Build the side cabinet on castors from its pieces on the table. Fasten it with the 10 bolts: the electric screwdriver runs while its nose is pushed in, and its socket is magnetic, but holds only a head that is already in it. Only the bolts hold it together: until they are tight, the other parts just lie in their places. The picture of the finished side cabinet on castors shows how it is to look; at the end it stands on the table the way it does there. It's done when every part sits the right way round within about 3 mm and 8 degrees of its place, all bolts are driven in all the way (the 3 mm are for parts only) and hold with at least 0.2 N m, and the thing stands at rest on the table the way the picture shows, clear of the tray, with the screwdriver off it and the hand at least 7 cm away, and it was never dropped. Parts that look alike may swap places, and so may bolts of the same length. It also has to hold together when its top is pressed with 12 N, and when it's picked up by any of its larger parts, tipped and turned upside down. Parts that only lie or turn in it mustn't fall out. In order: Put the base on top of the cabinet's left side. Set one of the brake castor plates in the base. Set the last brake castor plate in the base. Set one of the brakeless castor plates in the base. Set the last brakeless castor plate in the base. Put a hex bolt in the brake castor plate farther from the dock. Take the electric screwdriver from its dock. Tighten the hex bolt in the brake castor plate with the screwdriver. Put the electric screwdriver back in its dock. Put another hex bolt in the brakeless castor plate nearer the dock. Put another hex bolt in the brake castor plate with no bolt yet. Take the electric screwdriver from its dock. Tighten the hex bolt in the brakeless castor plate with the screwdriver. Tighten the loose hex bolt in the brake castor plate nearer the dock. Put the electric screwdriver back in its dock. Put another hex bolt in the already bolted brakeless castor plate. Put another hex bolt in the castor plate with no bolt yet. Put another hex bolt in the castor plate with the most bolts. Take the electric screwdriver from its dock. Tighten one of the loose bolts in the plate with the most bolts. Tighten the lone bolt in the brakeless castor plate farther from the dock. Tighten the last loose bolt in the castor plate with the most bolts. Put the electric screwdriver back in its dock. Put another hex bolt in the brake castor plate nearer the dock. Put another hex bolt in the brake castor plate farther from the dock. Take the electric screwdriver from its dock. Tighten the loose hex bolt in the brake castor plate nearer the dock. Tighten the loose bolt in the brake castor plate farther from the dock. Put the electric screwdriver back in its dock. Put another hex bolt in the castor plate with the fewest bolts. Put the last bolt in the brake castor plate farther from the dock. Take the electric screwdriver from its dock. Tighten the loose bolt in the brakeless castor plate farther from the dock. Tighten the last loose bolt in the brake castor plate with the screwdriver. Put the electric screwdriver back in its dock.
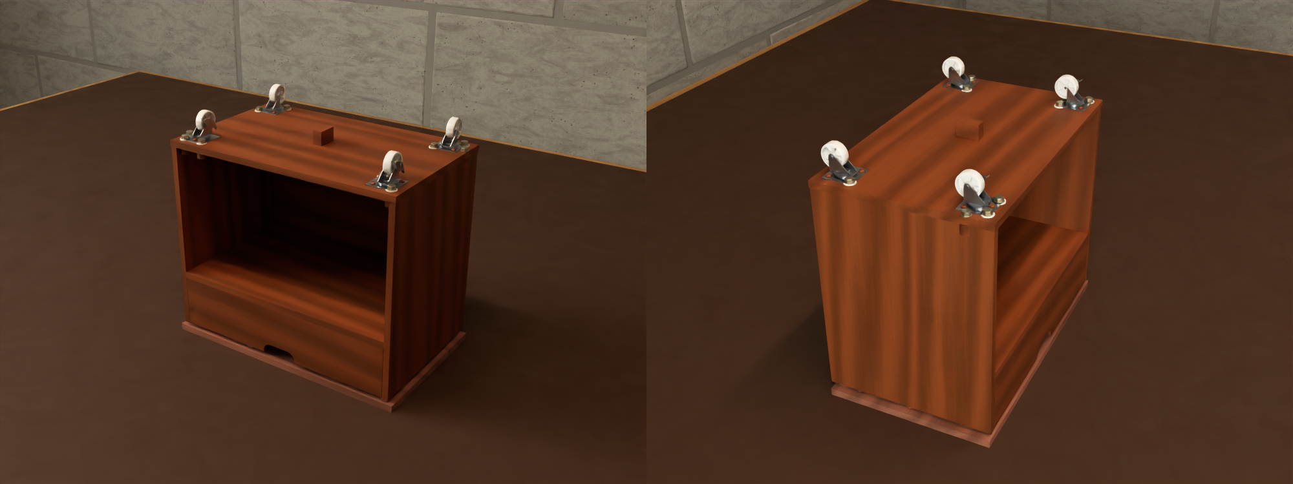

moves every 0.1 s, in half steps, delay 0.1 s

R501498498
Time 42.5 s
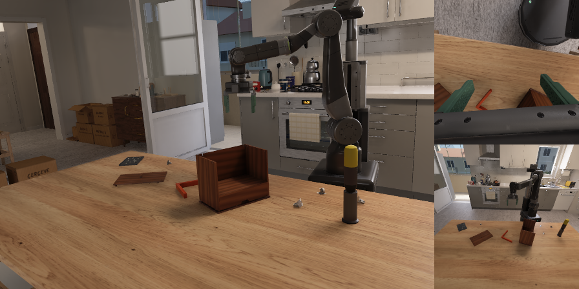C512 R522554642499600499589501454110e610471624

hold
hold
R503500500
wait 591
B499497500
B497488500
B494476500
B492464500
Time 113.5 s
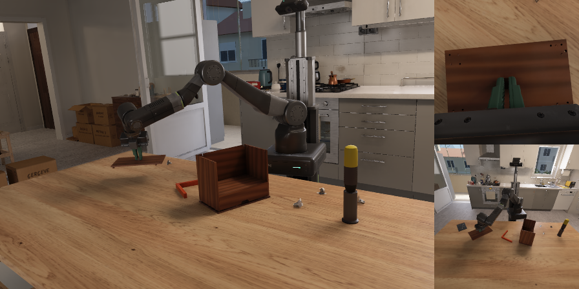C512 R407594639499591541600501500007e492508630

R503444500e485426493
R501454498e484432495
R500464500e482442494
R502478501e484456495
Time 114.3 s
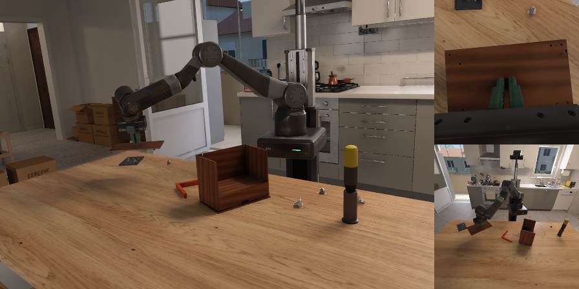C512 R407580639499591541600501500007e491491630

hold
hold
hold
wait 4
R503494500
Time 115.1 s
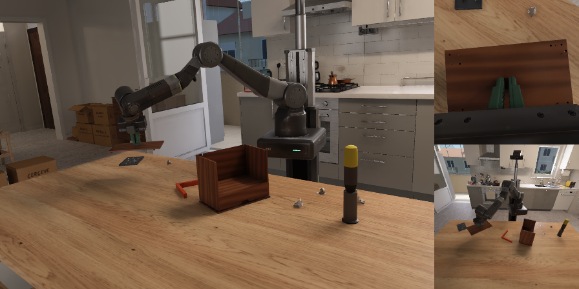C512 R407580639499591541600501500007e491491630

R508480496
R513464493498506503500
R525458487492516507500
R536462480488524509500
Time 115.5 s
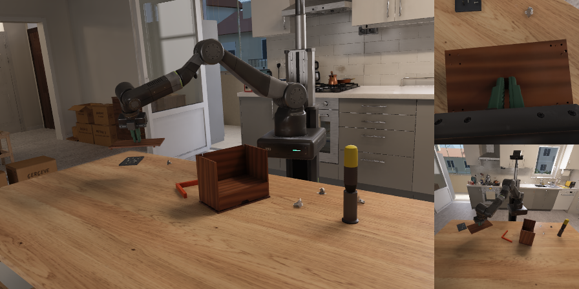C512 R409575637499592540600503496007e493489630

R542466472487528510500
R547472468487532510500
R551476466487534510500
R551478466487532507500
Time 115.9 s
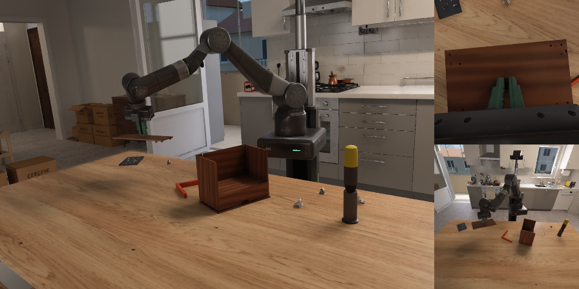C512 R418569631500595531596509474007e500478631

R550480468487532507500
R550484468488534506500
R551484466488534506500
R551484466486534505500
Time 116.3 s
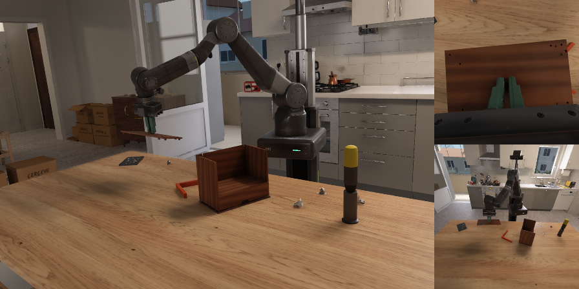C512 R429566623501598521586510449007e508469631

R551486466488534503500
R551488466489534501500
R551490466490534500500
R550490468490534500500
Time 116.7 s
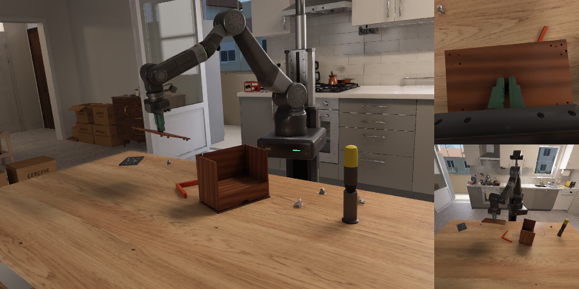C512 R440563616503599512569506428007e515463631

R551490466490534500500
R553490468490534500500
R552490469491534498500
R552492469491536498500
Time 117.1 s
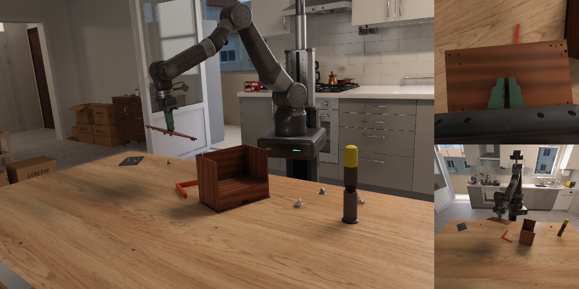C512 R451562608506600503547500412007e522457631

R552494469491536495500
R549494470491534495500
R549494470494534495500
R550492468495534494500
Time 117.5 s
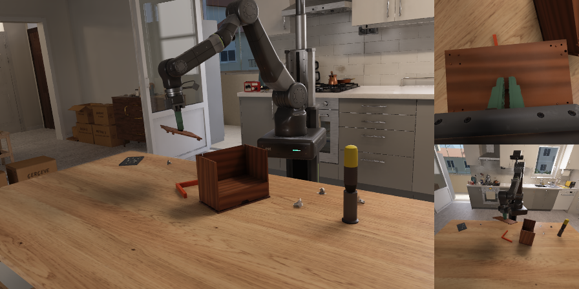C512 R462561601508600495522493403007e529453632

R550492468493534492500
R549494470492536494500
R549496470493536492500
R549496470495534491500
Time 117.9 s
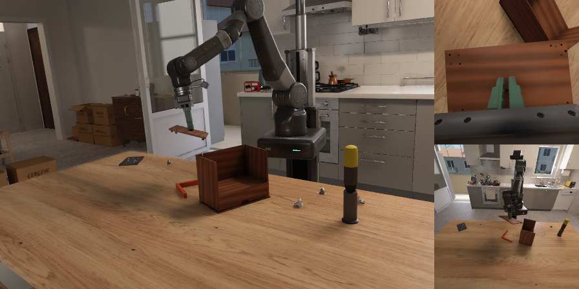C512 R473560594511599487494488401007e534450632

R548496471495534491500
R549498470495534491500
R549498470497534490500
R548498471499534489500
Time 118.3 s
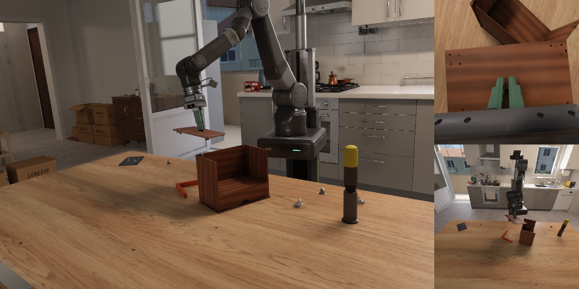C512 R483560587514597480467486407007e539448632

R548500471497534488500
R546502473496534489500
R546502473497532488500
R545504472497532488500
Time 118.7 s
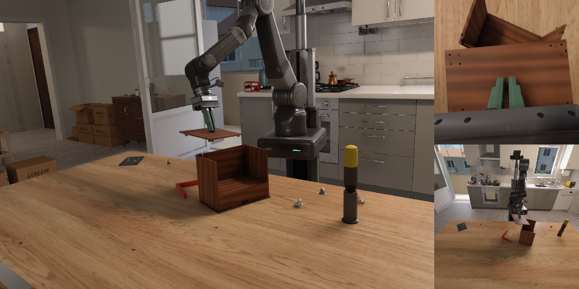C512 R493560580517595474443488419007e544446632

R546508473498534486500
R545508474498534486500
R540510478500530487500
R533514480499526489500
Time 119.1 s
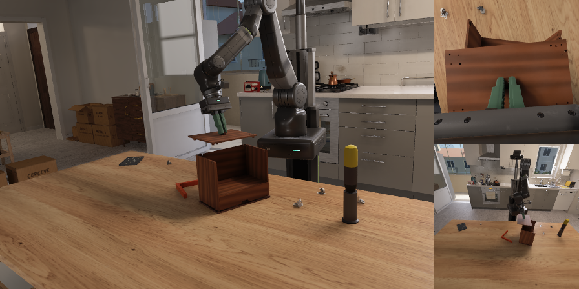C512 R502562574520593469423495436007e547445631

R525516484499520492500
R517514491501516493500
R511516496501510496500
R508516499
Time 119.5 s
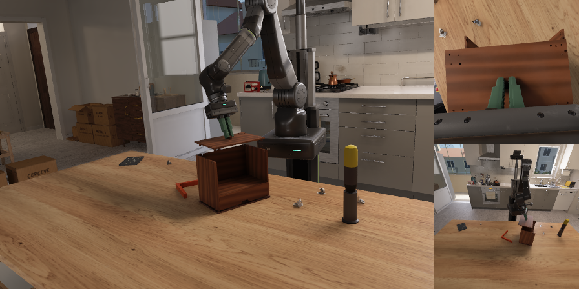C512 R507566570521592466415500448007e548446629

R506508499
hold
hold
hold
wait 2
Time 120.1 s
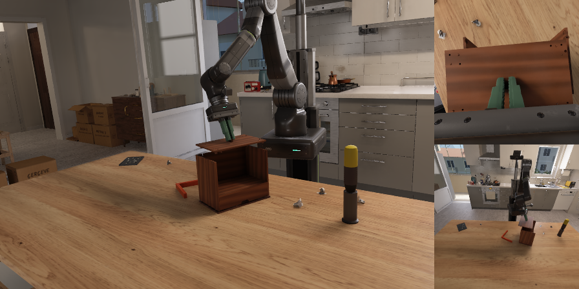C512 R508568570521592466414500448007e547446628

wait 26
R501500496
R501500486
R500500477498500499500
R500502474
R500504477
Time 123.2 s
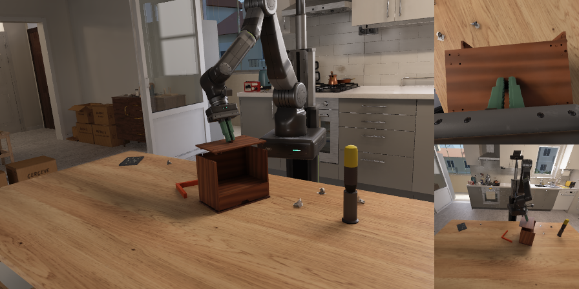C512 R508568567521591465414501448007e546447626

R500504477
R502506478
R502510484
R502510491
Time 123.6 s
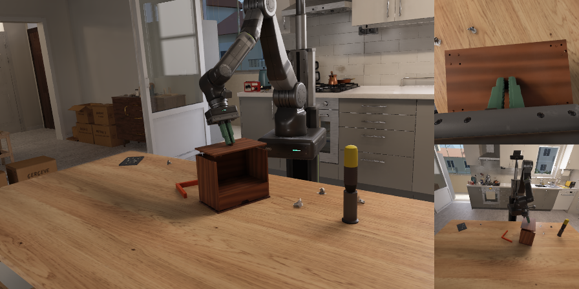C512 R507570561522591465414501448007e545449622

R500504497
R500500500
R502500501
hold
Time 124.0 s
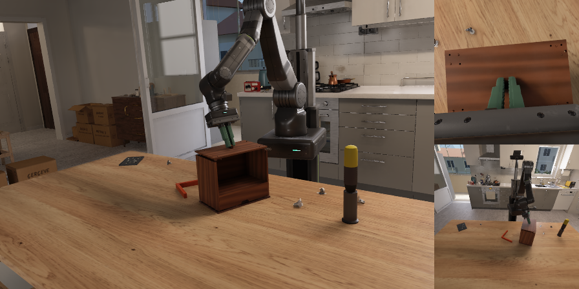C512 R507571560522591465414501449007e544450621

R502500501
R502500501
hold
R503500502
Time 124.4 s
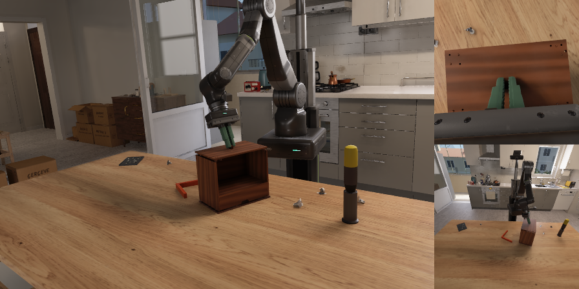C512 R507572560522591465414501448007e544451621

hold
R500498503
R499498502
hold
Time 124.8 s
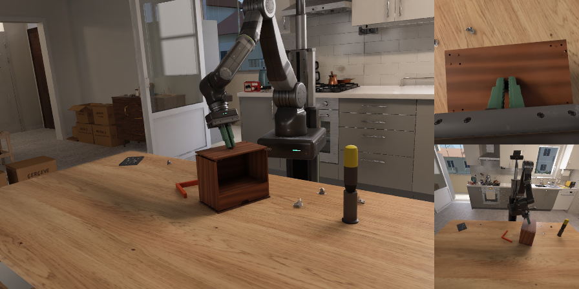C512 R507572560522591465414501448007e544451621

R503500500
hold
R503500502
hold
R500500503
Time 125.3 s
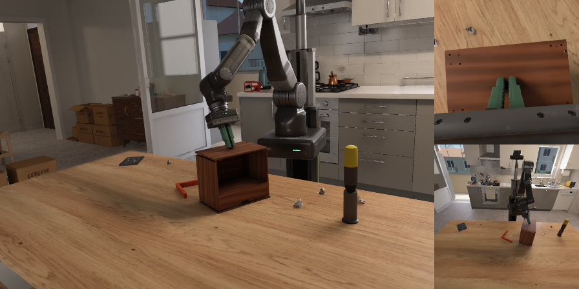C512 R507572560521591465414501448007e544451621

R499500502
R500500500
hold
R503500500
hold
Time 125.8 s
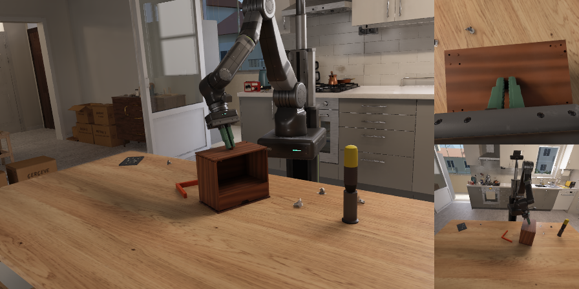C512 R507573560522591466414501449007e544451620

R502500501
R502502501
hold
R502502501
R502504501
hold
R502504501500500500500
